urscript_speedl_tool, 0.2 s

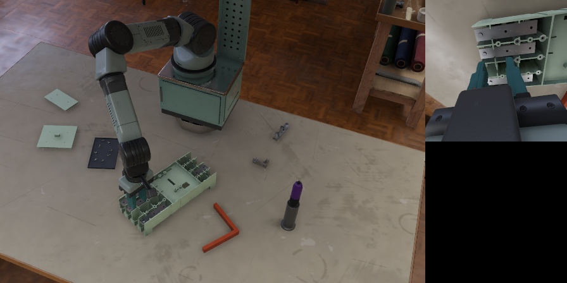R -184 1246 951, -4 100 2, 68 1 73, 32. Camera 1347, 3 72 70, 100 -4 0

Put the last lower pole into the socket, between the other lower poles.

speedl(in_tool([-0.115, 0.176, -0.035, 0.02, 0.15, -0.50]), a=5)
rq_move(169)
